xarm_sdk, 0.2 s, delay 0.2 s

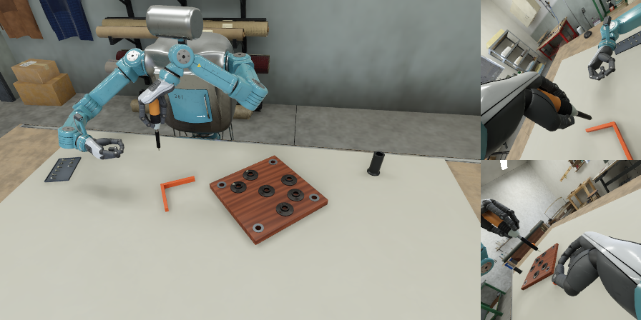R 587 -97 933, -47 87 -13, 88 46 -10, 0, tips 18 39 106, 19 54 107, 7 43 67. L 607 52 1060, 12 -4 -99, -72 68 -11, 21, tips 15 -22 125, 25 -59 126, 6 -57 126. Base. Camera 1351 481 1550, -76 -16 -63, -18 98 -3
right.set_servo_cartesian([586.9, -97.0, 932.6, -141.3, -80.7, 79.3])
right.set_gripper_position(0)
right.move_thumb(18.0, 39.4, 105.6)
right.move_index(19.0, 54.4, 107.5)
right.move_middle(6.6, 43.4, 66.6)
left.set_servo_cartesian([606.5, 51.7, 1060.2, -173.7, 3.0, -132.9])
left.set_gripper_position(188)
left.move_thumb(15.1, -22.1, 124.7)
left.move_index(24.7, -59.4, 126.0)
left.move_middle(6.1, -57.2, 125.8)
base.move(0.0, 0.0, 0.0)

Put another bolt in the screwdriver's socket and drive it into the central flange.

right.set_servo_cartesian([575.0, -193.1, 906.7, -160.8, -58.4, 90.1])
right.set_gripper_position(77)
right.move_thumb(18.0, 30.1, 107.1)
right.move_index(18.1, 62.5, 108.1)
right.move_middle(6.6, 43.9, 73.2)
left.set_servo_cartesian([607.6, 148.6, 1024.6, -175.4, 3.3, -126.8])
left.set_gripper_position(54)
left.move_thumb(17.0, -35.9, 122.5)
left.move_index(22.2, -49.2, 122.1)
left.move_middle(5.9, -53.9, 124.6)
